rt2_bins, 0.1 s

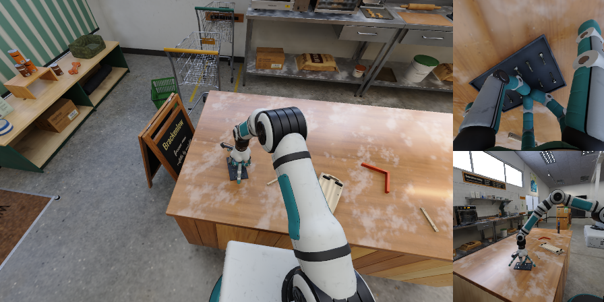R 631 218 12, 0 0 -100, 37 -93 0, 5, tips 0 -10 131, 106 -34 135, 7 9 132, -7 8 132, -107 -35 134. Base. Camera 18 200 900, 61 9 -78, 15 -99 0

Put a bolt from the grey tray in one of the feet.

0 128 128 128 128 128 128 252 128 128 128 126 128 129 128 128 128 128 128 128 129 128 128 128 128 128
